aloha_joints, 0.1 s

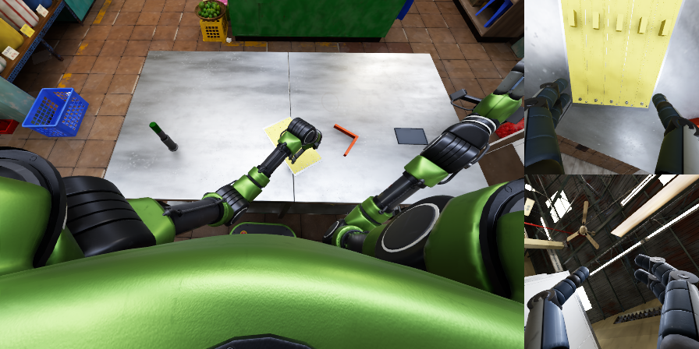R joints 40 2 137 -9 -28 -14, 460 -523 1347, 52 -20 83, -42 79 45, 65, tips 0 -42 146, 12 41 147, -12 41 146. L joints -41 19 85 11 -66 163, 497 -172 823, 0 0 -100, 54 -84 0, 120, tips 0 69 146, 12 -68 147, -12 -68 147. Torso joints 597. Base. Camera 89 -4 1577, 36 3 -93, 6 -100 0
[-0.718, 0.335, 1.492, 0.196, -1.153, 2.844, 0.95, 0.000, 0.069, 0.146, 0.012, -0.068, 0.147, -0.012, -0.068, 0.147, 0.701, 0.027, 2.389, -0.156, -0.493, -0.250, 0.52, 0.000, -0.042, 0.146, 0.012, 0.041, 0.147, -0.012, 0.041, 0.146, 0.597, 0.000, 0.000, 0.000]

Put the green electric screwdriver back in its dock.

[-0.722, 0.341, 1.482, 0.193, -1.149, 2.847, 0.95, 0.000, 0.069, 0.146, 0.012, -0.068, 0.147, -0.012, -0.068, 0.147, 0.708, 0.030, 2.380, -0.146, -0.490, -0.253, 0.52, 0.000, -0.042, 0.146, 0.012, 0.040, 0.146, -0.012, 0.040, 0.146, 0.597, 0.000, 0.001, 0.000]
